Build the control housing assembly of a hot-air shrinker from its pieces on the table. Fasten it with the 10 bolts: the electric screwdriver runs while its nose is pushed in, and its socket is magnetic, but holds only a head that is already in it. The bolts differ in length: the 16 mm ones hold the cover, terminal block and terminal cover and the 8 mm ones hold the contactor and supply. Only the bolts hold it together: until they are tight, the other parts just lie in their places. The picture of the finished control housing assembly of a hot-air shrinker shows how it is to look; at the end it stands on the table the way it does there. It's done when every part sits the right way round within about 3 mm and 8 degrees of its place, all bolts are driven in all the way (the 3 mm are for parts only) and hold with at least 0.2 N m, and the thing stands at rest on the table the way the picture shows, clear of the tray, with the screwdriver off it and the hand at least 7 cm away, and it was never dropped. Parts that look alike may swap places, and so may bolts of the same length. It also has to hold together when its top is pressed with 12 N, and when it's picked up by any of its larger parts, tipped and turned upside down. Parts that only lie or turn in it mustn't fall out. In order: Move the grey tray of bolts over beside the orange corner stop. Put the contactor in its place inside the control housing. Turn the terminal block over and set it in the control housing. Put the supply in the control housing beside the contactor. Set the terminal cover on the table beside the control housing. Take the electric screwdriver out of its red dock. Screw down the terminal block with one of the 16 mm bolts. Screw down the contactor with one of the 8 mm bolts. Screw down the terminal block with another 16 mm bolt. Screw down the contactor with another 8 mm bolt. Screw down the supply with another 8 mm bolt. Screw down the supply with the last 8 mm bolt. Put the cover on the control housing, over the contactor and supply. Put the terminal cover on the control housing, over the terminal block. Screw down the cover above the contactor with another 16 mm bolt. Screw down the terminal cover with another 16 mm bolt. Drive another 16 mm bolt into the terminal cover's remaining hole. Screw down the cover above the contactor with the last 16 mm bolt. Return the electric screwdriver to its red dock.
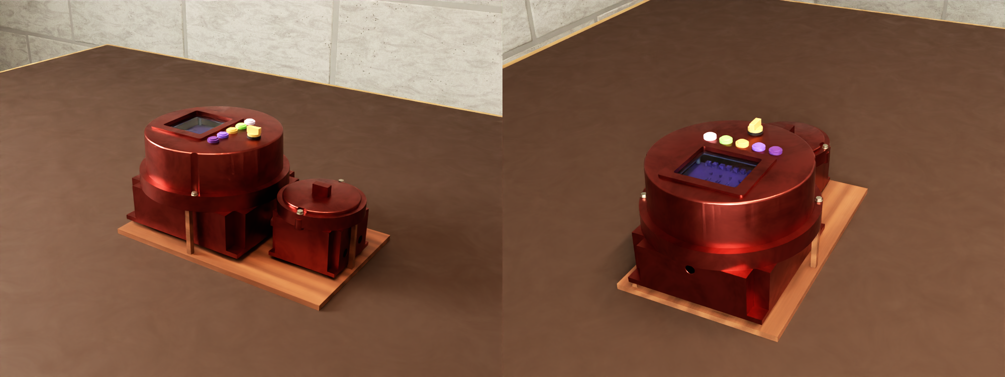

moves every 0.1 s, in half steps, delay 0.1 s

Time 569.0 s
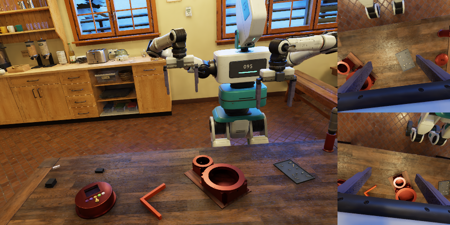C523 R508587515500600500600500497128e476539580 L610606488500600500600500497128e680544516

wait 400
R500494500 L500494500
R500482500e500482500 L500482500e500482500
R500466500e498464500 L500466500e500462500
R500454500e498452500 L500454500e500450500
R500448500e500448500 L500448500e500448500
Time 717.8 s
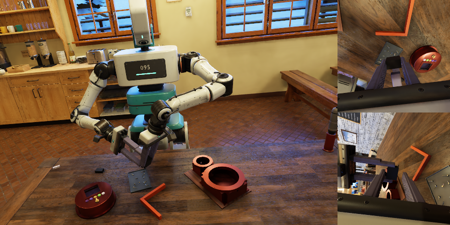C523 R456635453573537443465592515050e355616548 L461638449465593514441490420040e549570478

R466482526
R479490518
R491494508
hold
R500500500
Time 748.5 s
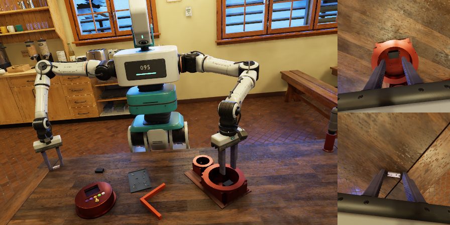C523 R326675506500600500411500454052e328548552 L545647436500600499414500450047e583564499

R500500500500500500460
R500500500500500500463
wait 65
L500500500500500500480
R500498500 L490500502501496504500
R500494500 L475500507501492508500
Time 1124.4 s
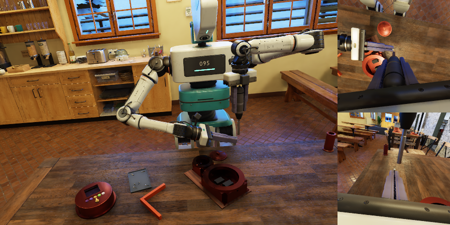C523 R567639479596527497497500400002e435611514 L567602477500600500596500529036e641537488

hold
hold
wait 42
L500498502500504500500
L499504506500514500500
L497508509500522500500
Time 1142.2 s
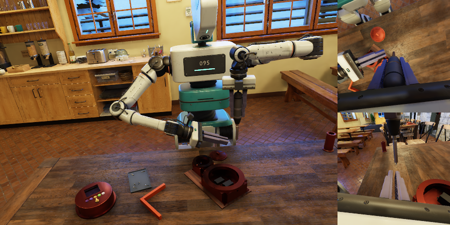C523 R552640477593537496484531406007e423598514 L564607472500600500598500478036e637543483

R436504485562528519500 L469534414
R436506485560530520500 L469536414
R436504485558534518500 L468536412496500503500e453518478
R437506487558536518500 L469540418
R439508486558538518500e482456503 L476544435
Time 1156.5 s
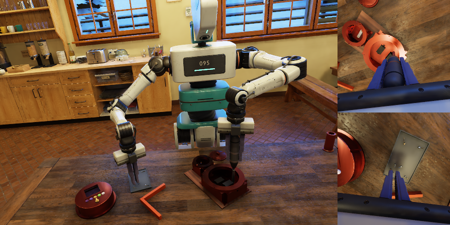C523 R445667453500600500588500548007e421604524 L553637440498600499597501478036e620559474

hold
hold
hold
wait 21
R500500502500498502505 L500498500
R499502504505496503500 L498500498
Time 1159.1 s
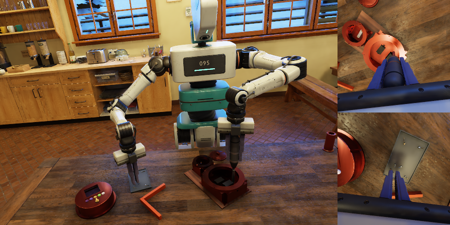C523 R445667453500600500588500548007e421604524 L553637440498600499597501478036e620559474

R497504507512492508500 L496504499
R494508511519486517497 L496504499
R491510516526480522500 L497504496
R489510520533478525500 L498502498
R487510521533478525500 L498504500
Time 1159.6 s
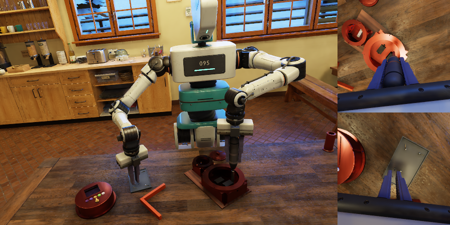C523 R443669456486598516581502559012e428604514 L552639439499600499597501478036e619560474

R489510516528482519500 L498504500
R492512514521486513500 L500504500
R495514509510492508500 L500504502
R497514505503498504500 L500506502
R498510502 L500506502
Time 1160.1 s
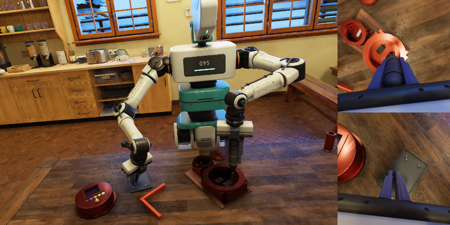C523 R441673460469590531572500569009e434604508 L552641439498600498597501478036e619561474

R498506500500500500503 L500506500
R500502500500500500503 L500508500
R500500500500500500503
R500502500500500500503
R500500500500500500503
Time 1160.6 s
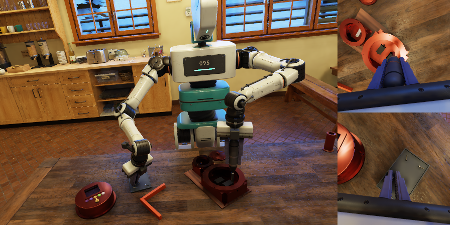C523 R441674460470590532572500569009e434605508 L552641439498600499597501478036e619561474

R500500500500500500503
R500502500500500500503
R500500500500500500495
hold
hold
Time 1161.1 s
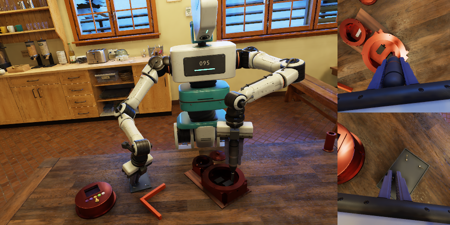C523 R441674460470590531572500569007e434605508 L552641439498600499597501478036e619561474

hold
hold
R500502498500500500497
L500506500
hold
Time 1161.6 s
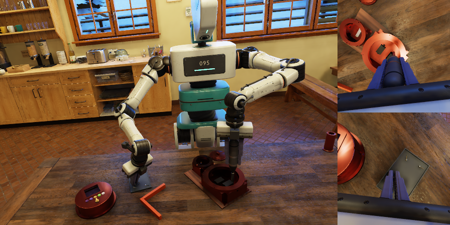C523 R441674460470590532572500569006e434605508 L552641439498600498597501478036e619561474

R500502500500500500507
R500500500 L500506500
R500494500
R499490504 L500506500
R499488514
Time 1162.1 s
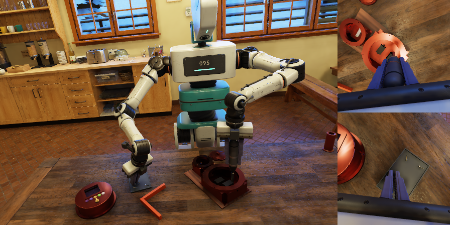C523 R441673460469590531572500569006e433604508 L552641439499600499597501478036e619561473

R497492527
R494496536
R494500538
R497508527
R498512513
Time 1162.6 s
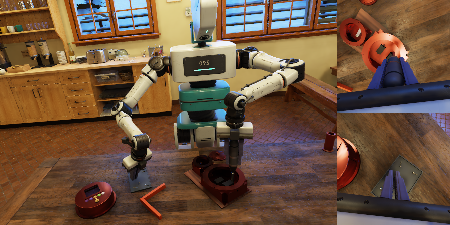C523 R440672468469590531572501569006e428605515 L552641439499600499598501478036e619561473

R498510502
R498508500500500500515
R500504500500500500503
hold
hold
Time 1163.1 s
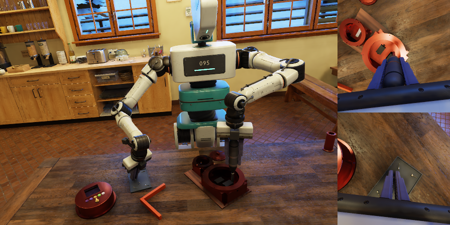C523 R439674469470590532572500569006e428605515 L552641439499600499597501478036e619561473

hold
hold
hold
R500496500
R502490498498502498500
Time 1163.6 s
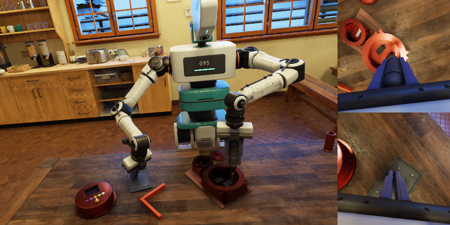C523 R439674469470590532572500569009e428605515 L552641439499600499597501478036e619561473

R503486493491506494500
R506484491484510489500
R510486486475516484500
R513488481470520479500e470498548
R513488479467522475500
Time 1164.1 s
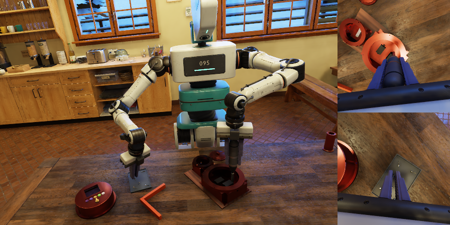C523 R441670466481596519579503561009e422604523 L552641439499600499597501478036e619561473

R513488479469522475500e486512557
R509490484478516481500e502524546
R506496489488510488500e507520529
R503498493493506495500
hold
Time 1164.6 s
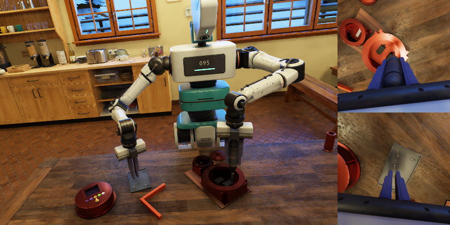C523 R444667462500600500588500548009e421607533 L552641439498600499597501478036e619561473

R500502500500500500500
hold
R500500500
hold
hold
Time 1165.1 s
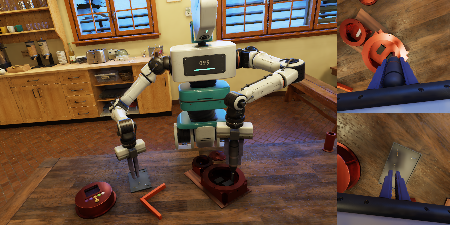C523 R444667462500600499588500548009e420607534 L552641439499600499597501478036e619561473

hold
hold
hold
hold
hold
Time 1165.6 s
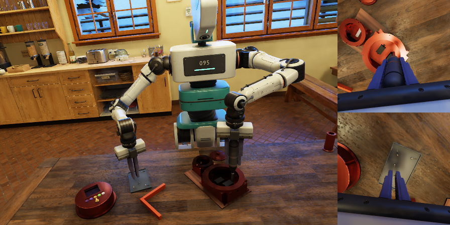C523 R444667462500600499588500548009e420607533 L552641439499600499597501478036e619561473

hold
hold
hold
hold
hold
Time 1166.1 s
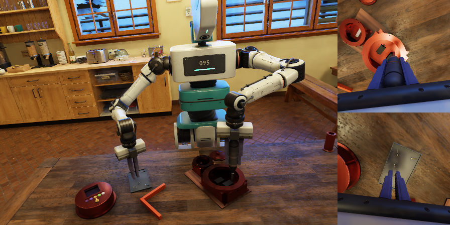C523 R444667462500600499588500548009e420607533 L552641439499600499597501478036e619561473

hold
hold
hold
hold
hold
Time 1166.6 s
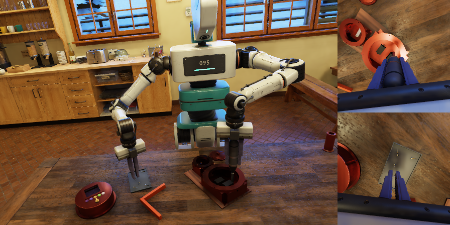C523 R444667462500600499588500548009e420607533 L552641439499600499597501478036e619561473

hold
hold
hold
hold
hold
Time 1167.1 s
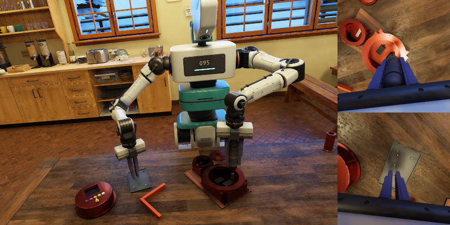C523 R444667462500600499588500548009e420607533 L552641439499600499597501478036e619561473

hold
hold
hold
hold
hold
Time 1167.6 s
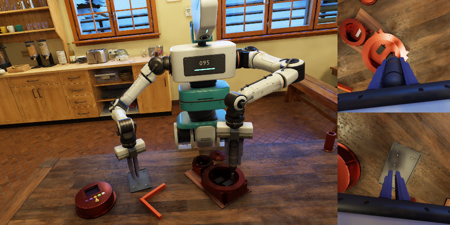C523 R444667462500600499588500548009e420607533 L552641439499600499597501478036e619561473

hold
hold
hold
hold
hold
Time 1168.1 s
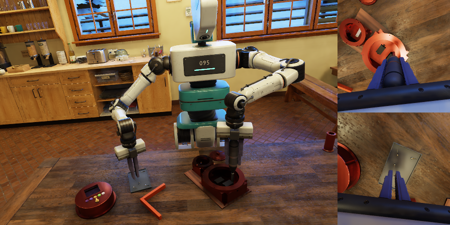C523 R444667462500600499588500548009e420607533 L552641439499600499597501478036e619561473

hold
hold
hold
hold
hold
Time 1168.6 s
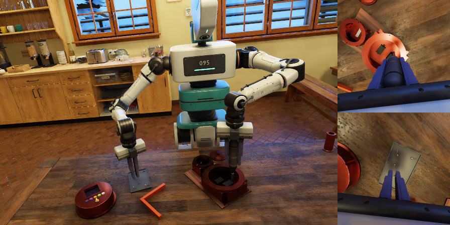C523 R444667462500600499588500548009e420607533 L552641439499600499597501478036e619561473

hold
hold
hold
hold
hold
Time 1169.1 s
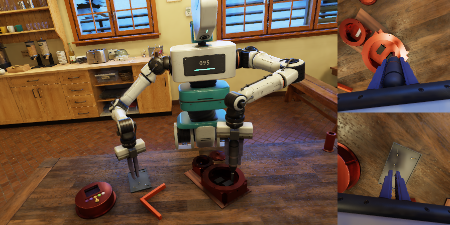C523 R444667462500600499588500548009e420607533 L552641439499600499597501478036e619561473

hold
hold
hold
hold
hold
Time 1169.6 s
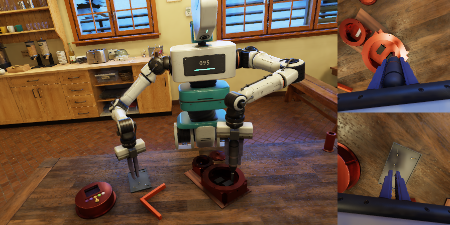C523 R444667462500600499588500548009e420607533 L552641439499600499597501478036e619561473

hold
hold
R498506502 L500508500
R497514505 L498510498
R495522507
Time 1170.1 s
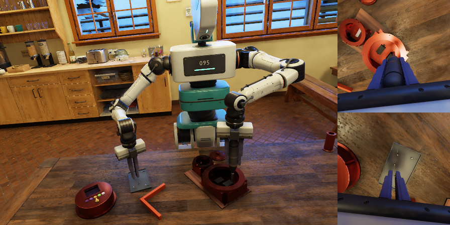C523 R444668463500600499588500548009e420607534 L552642439499600499597501478036e618561473

R495526509500498500500 L500508500500500500500
R497524507
R498518502
R500514500
R500512500
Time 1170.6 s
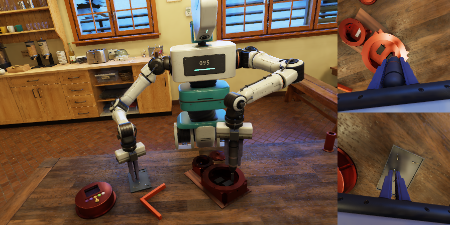C523 R443674464500600499587500549009e421608536 L551642439499600499597501478036e618561473

R500508500
R500506500
hold
hold
R500502498502500500491
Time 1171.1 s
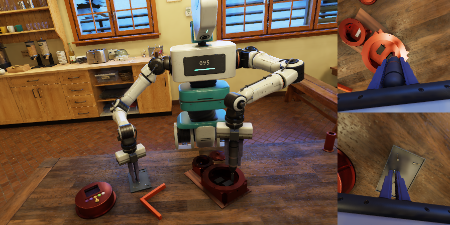C523 R443675464500600499587501549009e421608536 L551642439499600499597501478036e618561473

hold
L500508500
hold
hold
hold
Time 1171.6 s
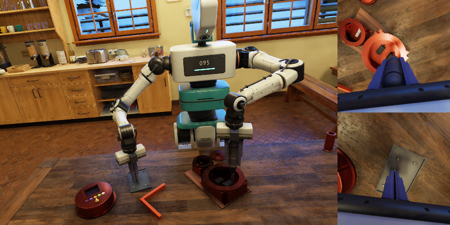C523 R443675464500600500587500549002e421608536 L551642439499600499597501478036e618561473

hold
hold
hold
hold
L500508500
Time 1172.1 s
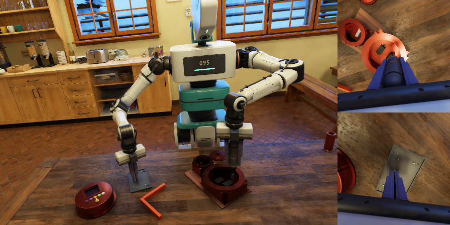C523 R443675464500600500587500549002e421608536 L551642439499600499597501478036e618561473

hold
hold
hold
hold
hold
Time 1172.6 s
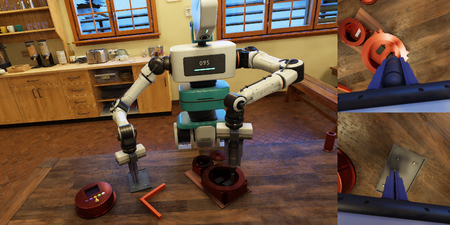C523 R443675464500600500587500549002e421608536 L551642439499600499597501478036e618561473

hold
hold
hold
L500508500
hold
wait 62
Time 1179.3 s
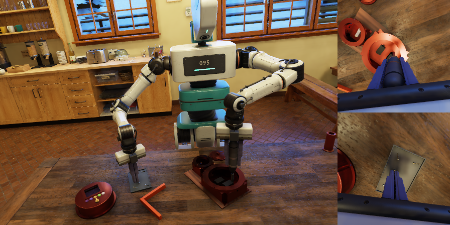C523 R443675464500600500587500549002e421608536 L551642439499600499597501478036e618562473

hold
hold
L500506500
L500502500
L500494500
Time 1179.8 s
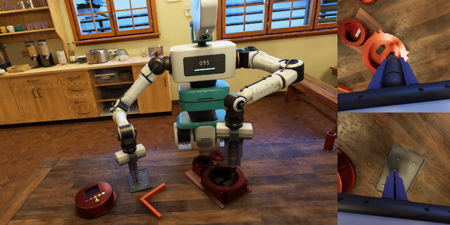C523 R443675464500600500587500549002e421608536 L551642439499600499597501478036e618561473

L500484500
L500466500
L500446500e502468500
Re500504502 L500436500
L500432500e502464502
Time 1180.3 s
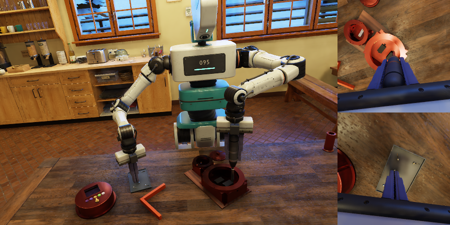C523 R443675464500600500587500549002e421608536 L552630439499600499597501478036e619556474

L502444502
L502460500
L502482500
L500492498
hold
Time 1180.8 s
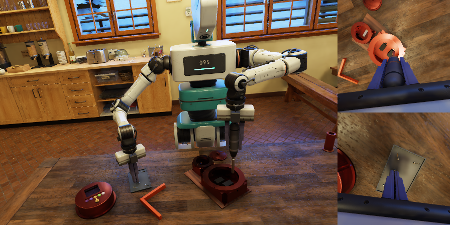C523 R443675464500600500587500549002e421608536 L552623439499600499597501478036e619552474

hold
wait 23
L500496502
R500500502 L504490509
R500494502 L508482521
R500478502 L515468540
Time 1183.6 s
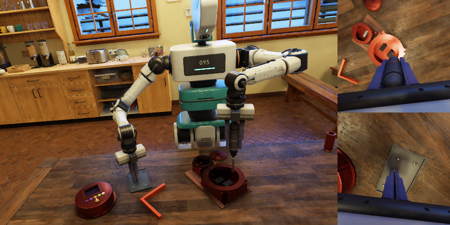C523 R443675464500600500587500549002e421608536 L553622441499600499597501478036e621551475

R504464501498496498500 L520456557
R519456503497482494500 L524446569502500498500e538468520
R533456504496468491500 L527444574
R554458505492452487500 L528442576
R568462508489440484500 L530444576
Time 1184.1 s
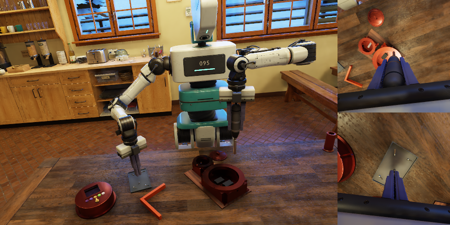C523 R450664465507600497573497568002e418605536 L559608459499600499598500478036e632544480

R577468511486434480500 L529446574e535468526
R579470510482432481500 L526452568
R577472509478432481500 L520468555
R577474509476432482500 L516486542
R577474509475434484500 L508502523
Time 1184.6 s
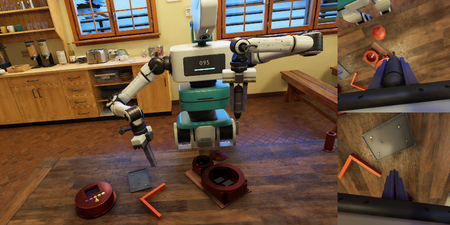C523 R472655467527596490517505598002e416603538 L566599476500600499597500478036e640538486

R577474509473436484500 L502512510502500500500
R576476507469438485500 L498512502
R577478509465438486500 L498506500
R579478510463438486500 L500500500
R579480508461438487500
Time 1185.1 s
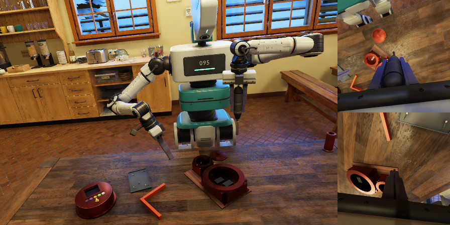C523 R495648470549586484457539581002e417605539 L566601477500600500597500478036e641539486

R576480507457440489500
R577482509454442490500
R577482511452446490500
R575484511452448490500
R575486509450450491500
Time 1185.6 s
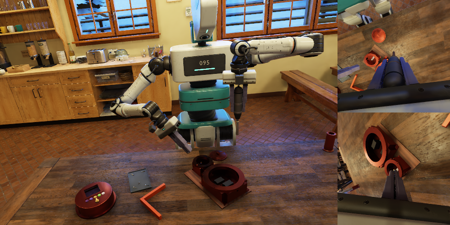C523 R514644472564574480433567532002e421609540 L566601477500600500597500478036e641539486

R575486509448452491500
R575488511444454492500
R575490511442456494500
R575490511440458494500
R575490511438460495500
